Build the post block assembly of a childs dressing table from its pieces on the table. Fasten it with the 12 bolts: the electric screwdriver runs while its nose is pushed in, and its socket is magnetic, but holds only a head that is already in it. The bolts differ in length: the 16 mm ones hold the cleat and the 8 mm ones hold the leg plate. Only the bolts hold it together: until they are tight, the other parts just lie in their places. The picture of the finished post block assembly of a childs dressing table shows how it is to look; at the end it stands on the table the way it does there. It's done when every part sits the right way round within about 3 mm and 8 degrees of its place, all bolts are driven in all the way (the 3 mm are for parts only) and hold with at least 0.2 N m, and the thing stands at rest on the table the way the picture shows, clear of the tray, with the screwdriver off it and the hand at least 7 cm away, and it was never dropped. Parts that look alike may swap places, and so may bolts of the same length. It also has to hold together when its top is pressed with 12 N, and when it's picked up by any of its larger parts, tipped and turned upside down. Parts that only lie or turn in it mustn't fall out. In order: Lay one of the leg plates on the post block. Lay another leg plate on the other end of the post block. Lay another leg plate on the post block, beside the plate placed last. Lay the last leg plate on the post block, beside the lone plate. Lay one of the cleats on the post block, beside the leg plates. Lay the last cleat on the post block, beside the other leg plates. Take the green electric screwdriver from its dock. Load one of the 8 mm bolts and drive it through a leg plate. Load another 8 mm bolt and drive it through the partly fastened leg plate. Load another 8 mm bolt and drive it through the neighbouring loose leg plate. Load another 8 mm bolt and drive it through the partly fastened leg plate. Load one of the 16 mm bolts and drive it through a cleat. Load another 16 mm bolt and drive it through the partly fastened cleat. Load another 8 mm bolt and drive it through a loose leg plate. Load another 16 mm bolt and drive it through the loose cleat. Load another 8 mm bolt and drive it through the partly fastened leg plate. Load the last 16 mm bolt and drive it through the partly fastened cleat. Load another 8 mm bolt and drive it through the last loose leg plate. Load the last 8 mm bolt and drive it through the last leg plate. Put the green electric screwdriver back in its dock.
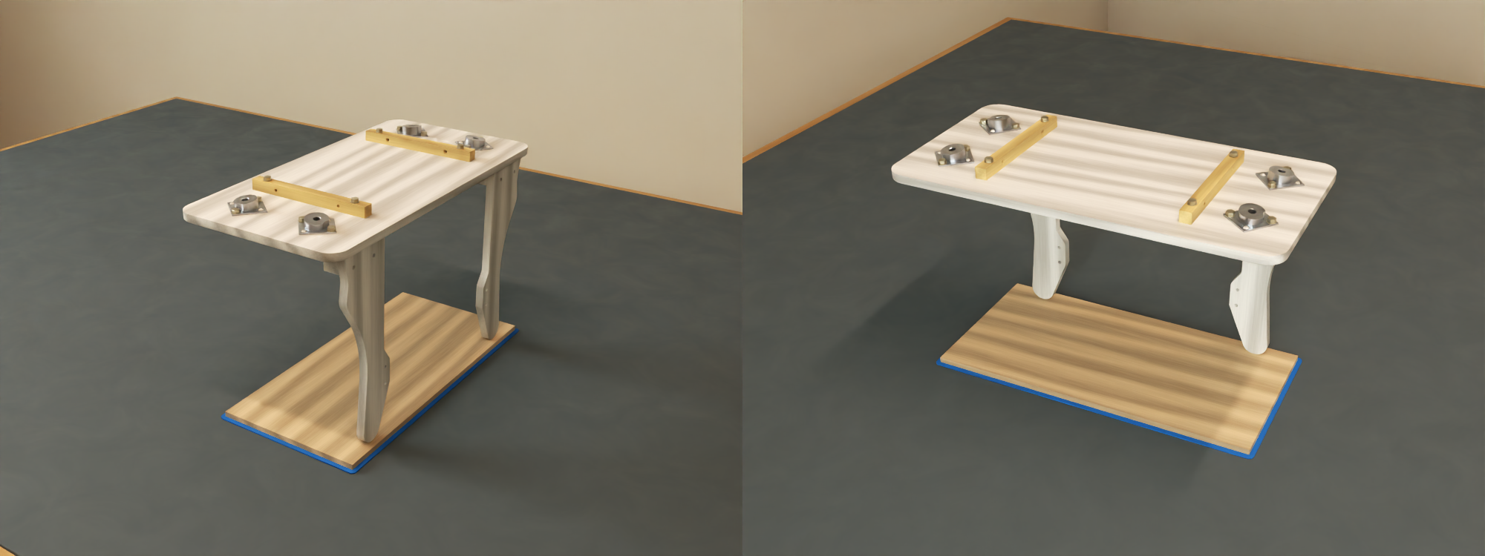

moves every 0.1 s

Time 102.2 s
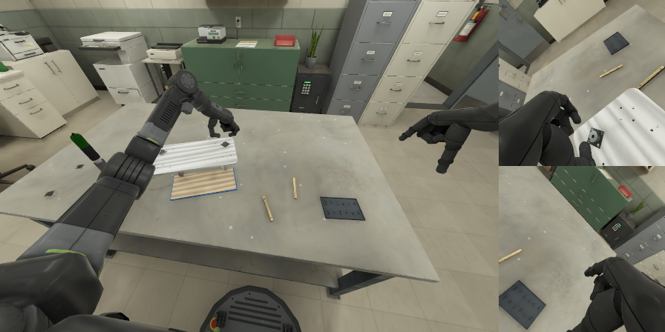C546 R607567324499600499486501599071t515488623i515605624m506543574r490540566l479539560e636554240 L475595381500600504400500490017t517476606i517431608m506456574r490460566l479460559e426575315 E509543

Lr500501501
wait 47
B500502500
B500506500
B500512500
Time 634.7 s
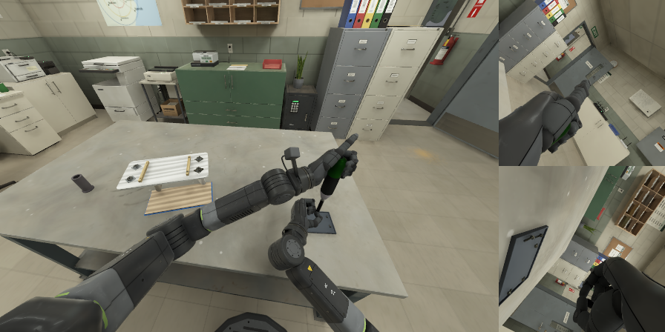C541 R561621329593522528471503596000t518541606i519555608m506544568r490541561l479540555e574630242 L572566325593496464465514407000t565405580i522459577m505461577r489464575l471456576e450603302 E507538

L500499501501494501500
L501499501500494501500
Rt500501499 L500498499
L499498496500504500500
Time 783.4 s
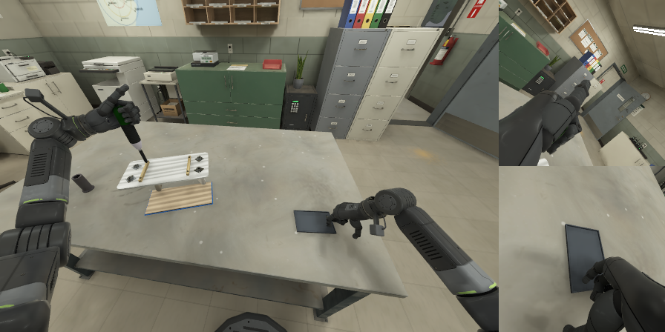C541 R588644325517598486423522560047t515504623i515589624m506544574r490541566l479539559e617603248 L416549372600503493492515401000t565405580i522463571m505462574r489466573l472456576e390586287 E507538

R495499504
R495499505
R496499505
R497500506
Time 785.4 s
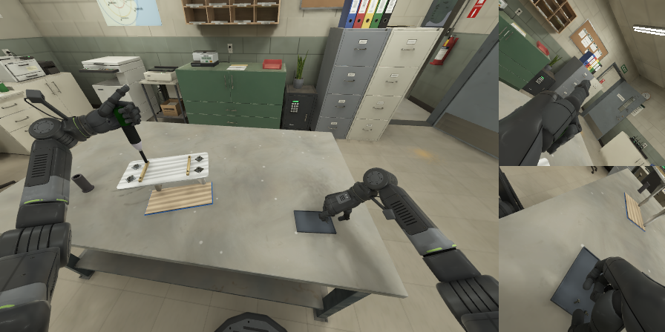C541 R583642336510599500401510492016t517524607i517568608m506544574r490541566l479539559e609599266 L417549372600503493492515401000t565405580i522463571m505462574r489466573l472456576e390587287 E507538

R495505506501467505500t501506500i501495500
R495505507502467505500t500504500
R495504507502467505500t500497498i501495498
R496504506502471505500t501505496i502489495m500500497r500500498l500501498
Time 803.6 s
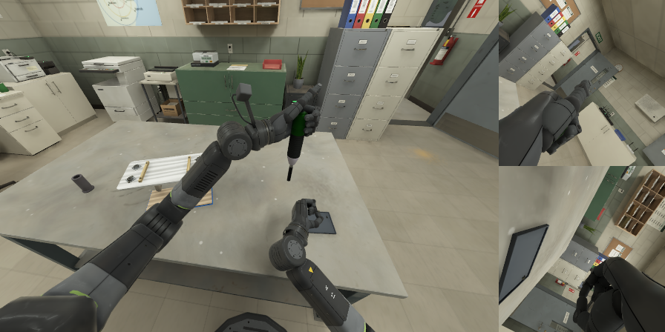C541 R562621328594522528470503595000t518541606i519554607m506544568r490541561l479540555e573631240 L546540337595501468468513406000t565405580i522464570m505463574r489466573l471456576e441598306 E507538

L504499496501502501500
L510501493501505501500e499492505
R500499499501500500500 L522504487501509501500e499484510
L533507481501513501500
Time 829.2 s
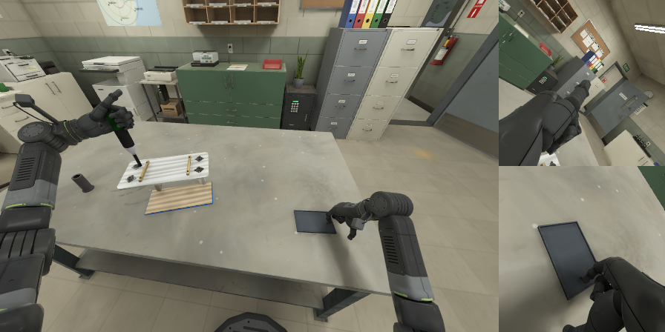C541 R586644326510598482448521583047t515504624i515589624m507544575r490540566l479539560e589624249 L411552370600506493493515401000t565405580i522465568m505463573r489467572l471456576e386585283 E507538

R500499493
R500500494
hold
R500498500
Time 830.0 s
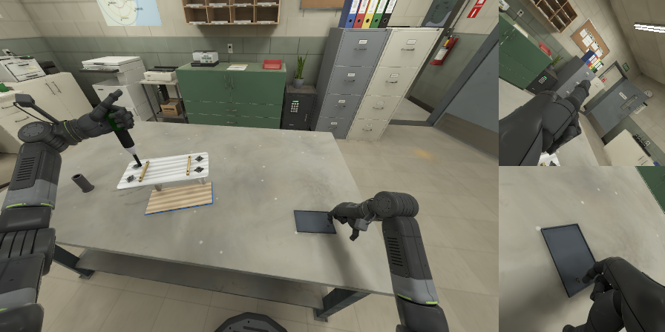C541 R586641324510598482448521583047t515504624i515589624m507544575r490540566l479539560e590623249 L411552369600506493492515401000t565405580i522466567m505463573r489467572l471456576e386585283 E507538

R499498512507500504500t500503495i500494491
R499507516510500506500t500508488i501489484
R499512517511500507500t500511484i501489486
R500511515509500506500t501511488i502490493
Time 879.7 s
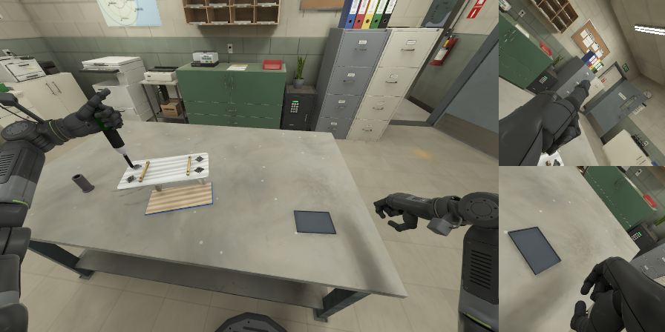C541 R608616316500600499463500593003t518534606i518560608m507544574r490540566l479539560e604617241 L404550368600505493492514401000t565405580i522467565m505464572r489467571l472457575e380577280 E507538

L502504500
L502504500
L502504500
L502504501
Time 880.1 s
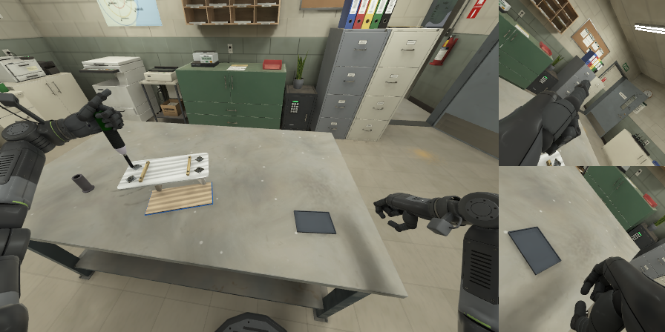C541 R608616316500600499463500593003t518534606i518560608m507544574r490540566l479539560e604617241 L404551368600506493492514401000t565405580i522467565m505464572r489467571l472457575e380577280 E507538

L502504501
hold
hold
hold
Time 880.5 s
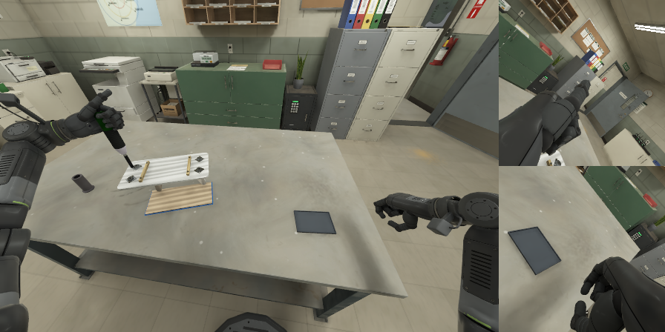C541 R608616316500600499463500593003t518534606i518560608m507544574r490540566l479539560e604617241 L404551368600506493492514401000t565405580i522467565m505464572r489467571l472457575e380577280 E507538

hold
Le513518508
L501504501
L501505501
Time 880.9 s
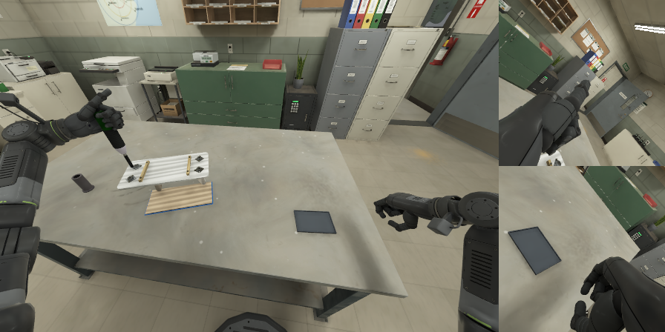C541 R608616316500600499463501593003t518534606i518560608m507544574r490540566l479539560e604617241 L404551368600506493492514401000t565405580i522467565m505464572r489467571l472457575e383580282 E507538

L501504501
L501504500
L501505500
hold
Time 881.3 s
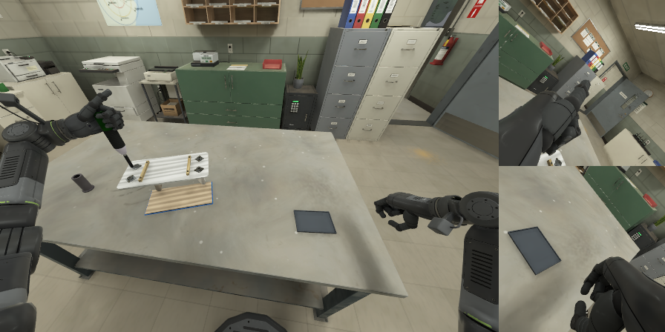C541 R608616316500600500463500593003t518534606i518560608m507544574r490540566l479539560e604617241 L404551368600506493492514401000t565405580i522467565m505464572r489467571l472457575e383580282 E507538

hold
hold
L501505501
hold
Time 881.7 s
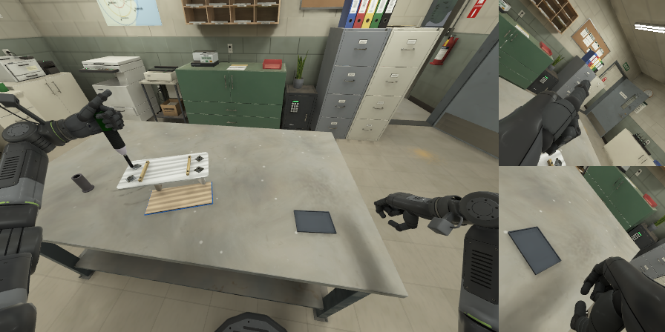C541 R608616316500600499463500593003t518534606i518560608m507544574r490540566l479539560e604617241 L404551367600506493492514401000t565405580i522467565m505464572r489467571l472457575e383581282 E507538

hold
hold
L501505502
hold
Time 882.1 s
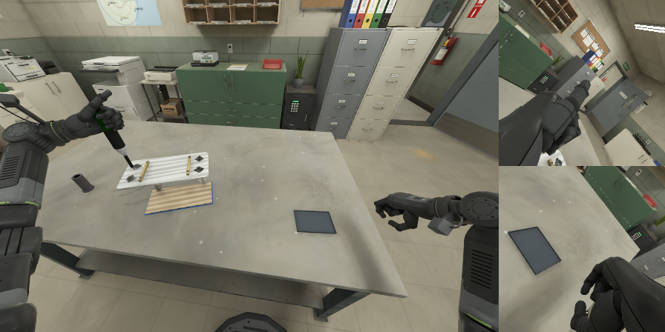C541 R608616316500600499463500593003t518534606i518560608m507544574r490540566l479539560e604617241 L404551368600506493492515401000t565405580i522467565m505464572r489467571l472457575e383581282 E507538

L501505501
hold
hold
hold
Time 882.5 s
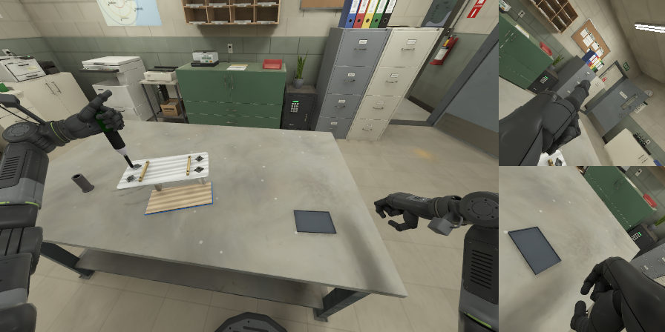C541 R607616316500600499463500593003t518534606i518560608m507544574r490540566l479539560e604617241 L404552368600507493492514401000t565405580i522467565m505464572r489467571l472457575e383581282 E507538

L501505501m500499494
hold
hold
hold
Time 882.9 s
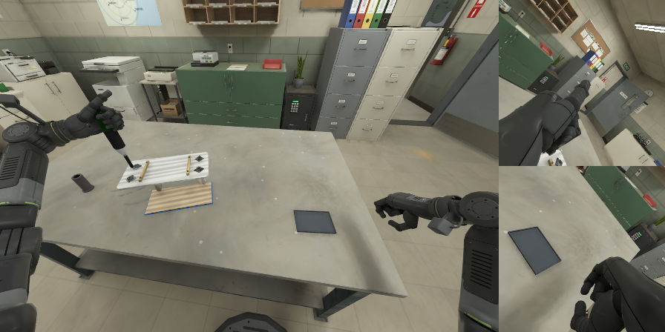C541 R607616316500600499463500593003t518534606i518560608m507544574r490540566l479539560e604617241 L404552368600507493492515401000t565405580i522467565m505464572r489467571l472457576e383581282 E507538

hold
hold
hold
hold
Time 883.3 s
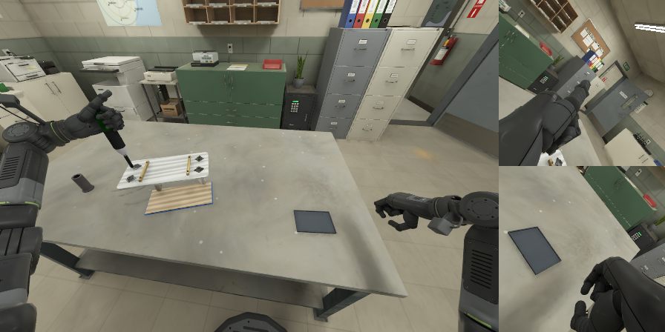C541 R607616316500600499463500593003t518534606i518560608m507544574r490540566l479539560e604617241 L404552367600507493492515401000t565405580i522467565m505464572r489467571l472457576e383581282 E507538

hold
L500504502
L499501502
L498498502
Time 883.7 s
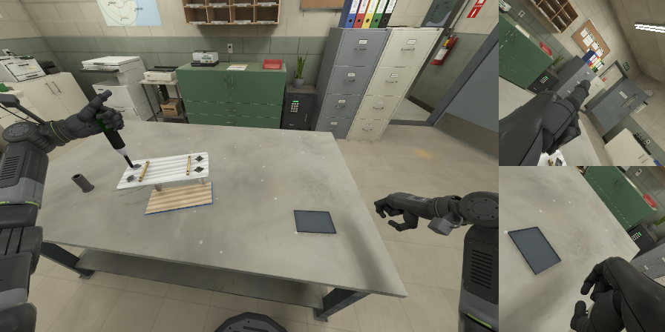C541 R608616316500600499463500593003t518534606i518560608m507544574r490540566l479539560e604617241 L404551368600506493492514401000t565405580i522467565m505464572r489467571l472457576e383580282 E507538

L497497502
L498496501
L499496500
L500494499
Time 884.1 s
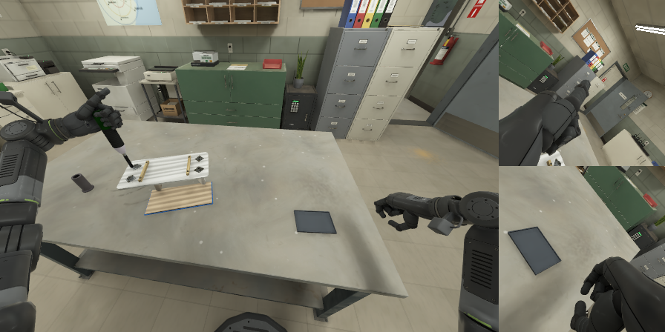C541 R608616316500600499463501593003t518534606i518560608m507544574r490540566l479539560e604617241 L403550368600505493492513401000t565405580i522467565m505464572r489467571l472457576e383579283 E507538

L500492499
L501488498
L501483498
L502476498
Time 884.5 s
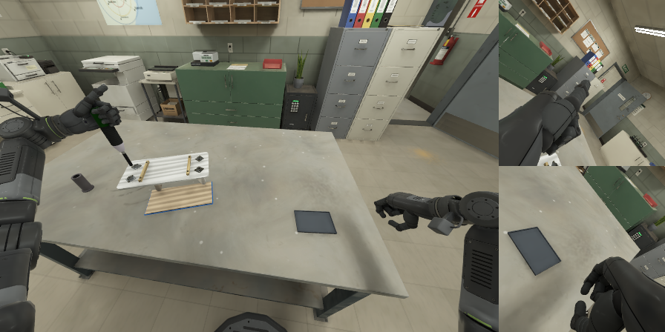C541 R608616316500600499463501593003t518534606i518560608m507544574r490540566l479539560e605617241 L403547368600504492492513401000t565405580i522467565m505464572r489467571l472457576e383578283 E507538

L501467498
L501462498
L501460498
L501460498
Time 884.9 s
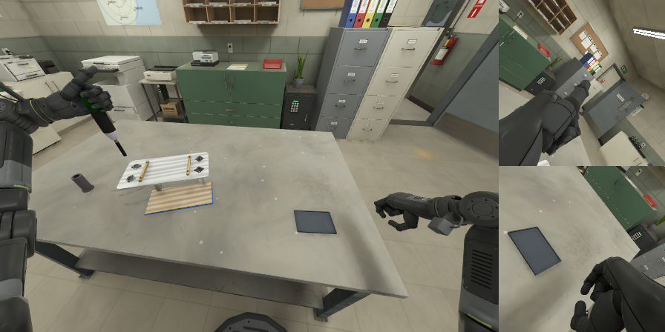C541 R608616316500600499463501593003t518534606i518560608m507544574r490540566l479539560e605617241 L403534368600504492492513401000t565405580i522467565m505464572r489467571l472457576e384572286 E507538

L502460498
L502466498
L502473499
L501483499
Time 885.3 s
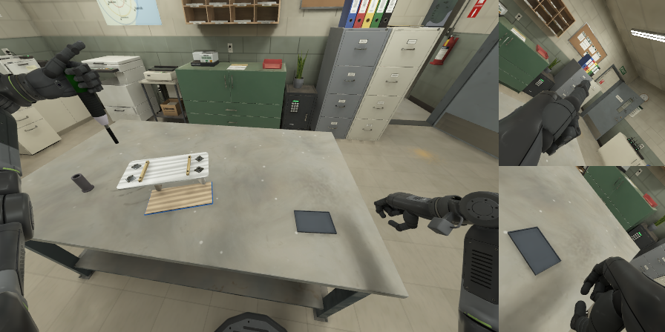C541 R608616316500600499463501593003t518534606i518560608m507544574r490540566l479539560e604617241 L403521368600504492492513401000t565405580i522467565m505464572r489467571l472457576e385565290 E507538

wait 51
Lm500499495
hold
hold
Lr500499496
hold
Lm500499496
hold
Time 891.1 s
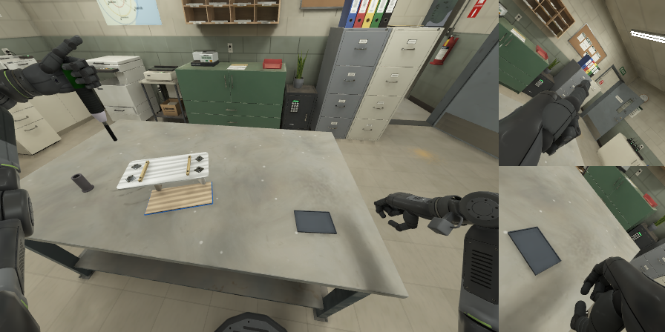C541 R608616316500600499463501593003t518534606i518560608m507544574r490540566l479539560e604617241 L403520368600504493492513401000t565405580i522467565m505465572r489467571l472457576e385563290 E507538

B500503500
B500510499
B500520498
B500530498
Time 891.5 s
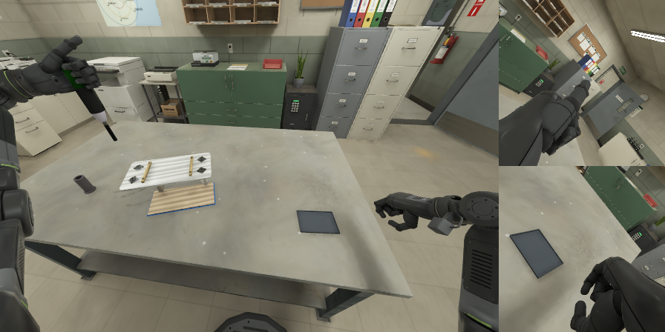C541 R607616316499600499463500593003t518534606i518560608m507544574r490540566l479539560e604617241 L403519368600504493492513401000t565405580i522467565m505465572r489467571l472457576e385564290 E507538

B500539497
B500547497
B500552496
B501557496
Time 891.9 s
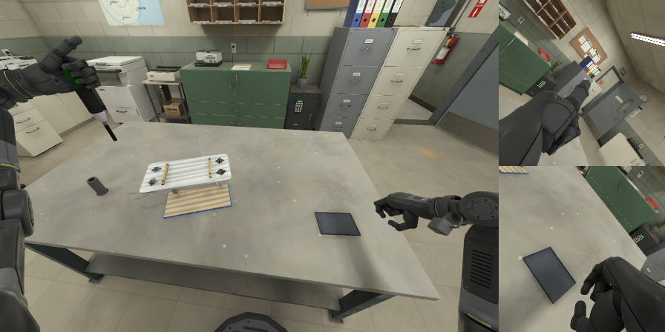C541 R607616316500600499463501593003t518534606i518560608m507544574r490540566l479539560e607617241 L403520368600504493492513401000t565405580i522467565m505465572r489467571l472457576e387563290 E507538

B501561495
B500562495
B500561495
B501559496
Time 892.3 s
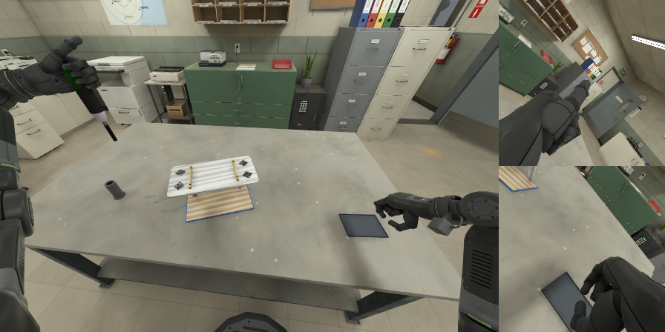C541 R608616316500600499463501593003t518534606i518560608m507544574r490540566l479539560e608617241 L403520368600504493492513401000t565405580i522467565m505465572r489467571l472457576e388563290 E507538

B501556496
Li500499498 B500551496
B500544496
B500535497
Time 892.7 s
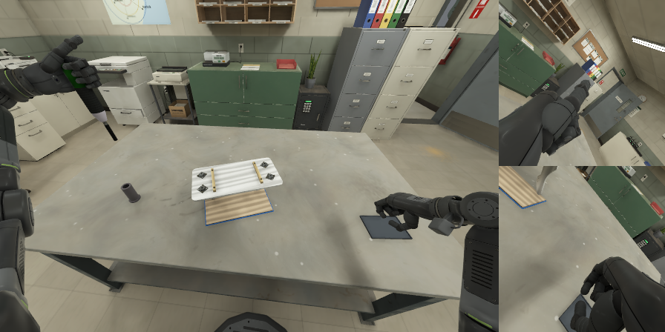C541 R608616316500600499463501593003t518534606i518560608m507544574r490540566l479539560e608617240 L404520368600504492492513401000t565405580i522467565m505465572r489467571l472457576e388563290 E507538

B500526498
B500517499
hold
L503497498
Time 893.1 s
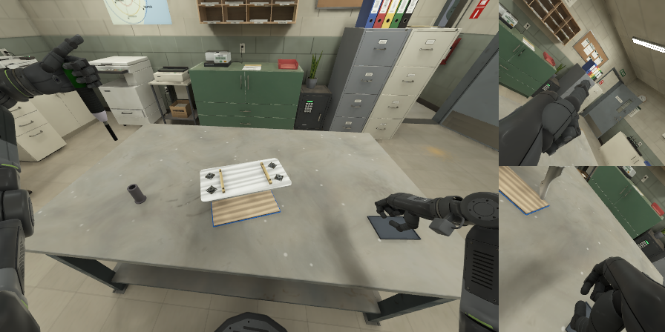C541 R609616316500600499463501593003t518534606i518560608m507544574r490540566l479539560e606617240 L404520368600504492492513401000t565405580i522467565m505465572r489467571l472457576e386564290 E507538

hold
hold
hold
hold
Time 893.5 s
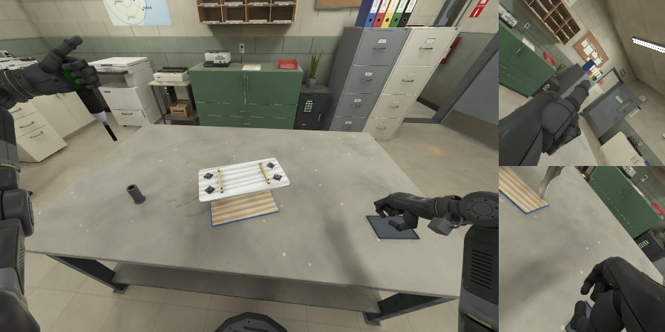C541 R608616316500600499463501593003t518534606i518560608m507544574r490540566l479539560e604617241 L403520368600504493492513401000t565405580i522467565m505465572r489467571l472457576e385563290 E507538

hold
hold
hold
hold
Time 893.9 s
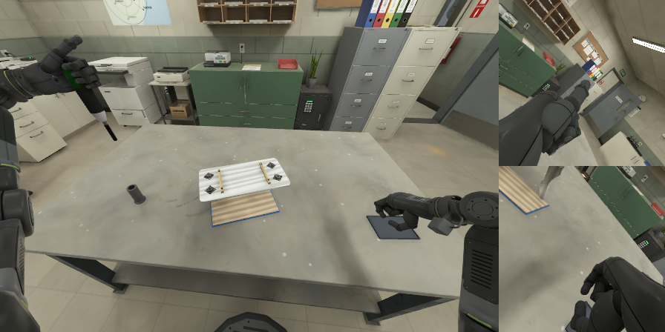C541 R608616316500600499463501593003t518534606i518560608m507544574r490540566l479539560e604617241 L403520368600504493492513401000t565405580i522467565m505465572r489467571l472457576e385563290 E507538

hold
hold
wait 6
Li500498500m500499499r500499499
Li500498499m500499498
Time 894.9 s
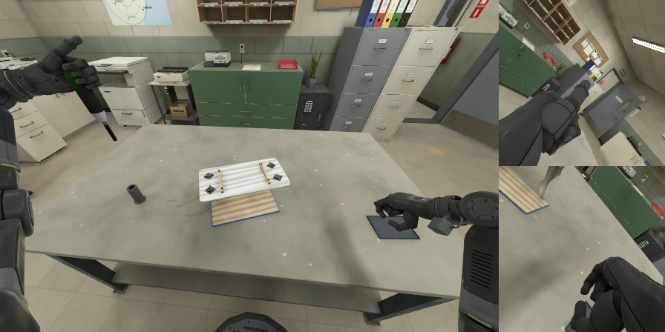C541 R608616316500600499463501593003t518534606i518560608m507544574r490540566l479539560e604617241 L403520368600504493492513401000t565405580i522467566m505465573r489467572l472457576e385563290 E507538

Lr500499498
Lm500499498
Li500499496m500499493r499499494
hold
hold
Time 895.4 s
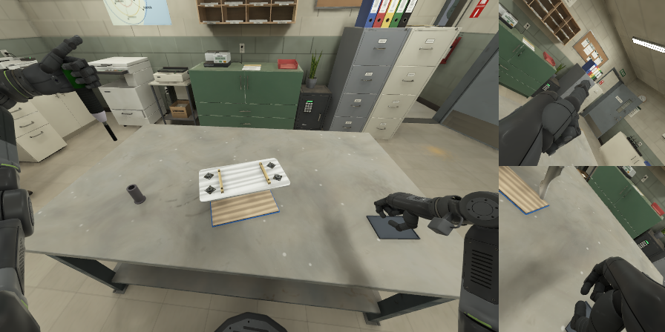C541 R608616316500600499463501593003t518534606i518560608m507544574r490540566l479539560e604617241 L403520368600504493492513401000t565405580i522467565m505465572r489467571l472457576e385563290 E507538

Lr500499495
hold
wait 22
L501499499500499501500
L498505499500496501500
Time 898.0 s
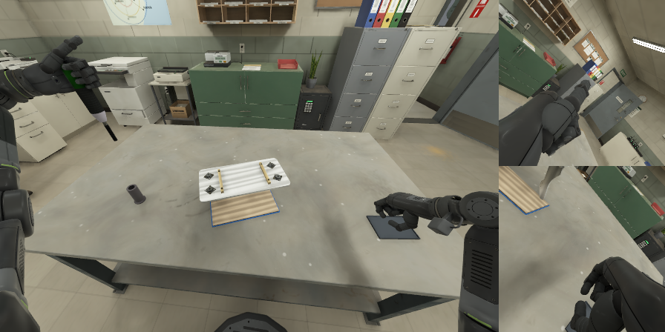C541 R608616316500600499463501593003t518534606i518560608m507544574r490540566l479539560e604617241 L403520368600504493493513401000t565405580i522467565m505465572r489468571l472457576e385564290 E507538

L494515500500491501500
L489528502500485501500
L486538504500480501500
L484544505500477501500
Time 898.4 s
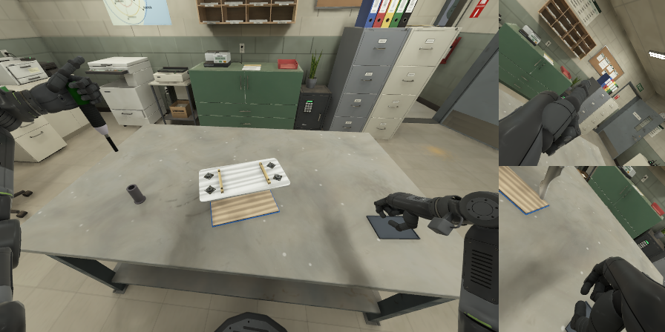C541 R608616316500600499463501593003t518534606i518560608m507544574r490540566l479539560e604617241 L399530370599504511511513401000t565405580i522467565m505465572r489468571l472457576e380573281 E507538

L484546505500475501500
L485548506500475501500
L485547505500476501500
L488545504500481501500
